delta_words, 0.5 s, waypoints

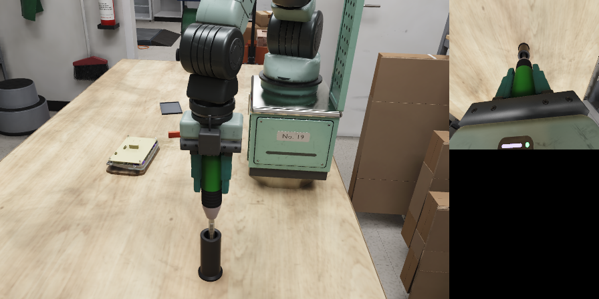R -12 355 538, 1 100 -1, 100 -1 -7, 36. Camera 563, 1 47 88, 100 -3 0

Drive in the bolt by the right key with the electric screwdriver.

R left 18 up 87 away 20 ccw 1 close 10
